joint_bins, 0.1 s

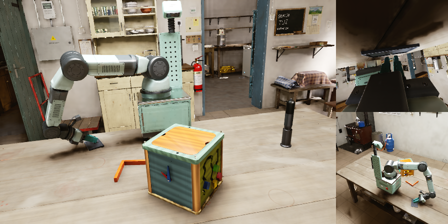R joints 68 76 -19 85 -2 73 -23, -19 -378 31, -45 70 -55, -84 -54 0, 13. Camera 1130 -139 536, -94 14 -33, 16 98 -6

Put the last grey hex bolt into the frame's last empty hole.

128 129 128 127 128 128 128 36
